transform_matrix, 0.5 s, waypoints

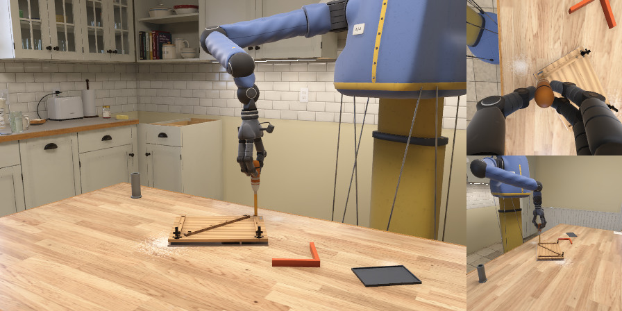R 678 -26 198, -3 10 -99, 91 41 1, 18, tips 0 -25 175, 15 19 177, -15 13 176. Base. Camera 1497 1141 523, -52 -83 -19, -85 53 0
matrix: -0.411 0.911 -0.031 0.678 0.906 0.412 0.095 -0.026 0.100 0.011 -0.995 0.198; gripper: 0.018; thumb: 0.000 -0.025 0.175; index: 0.015 0.019 0.177; middle: -0.015 0.013 0.176
base: 0.000 0.000 0.000

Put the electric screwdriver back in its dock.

matrix: -0.411 0.911 -0.031 0.680 0.906 0.412 0.095 -0.031 0.100 0.011 -0.995 0.222; gripper: 0.003; thumb: 0.000 -0.005 0.167; index: 0.015 -0.006 0.166; middle: -0.015 0.007 0.174
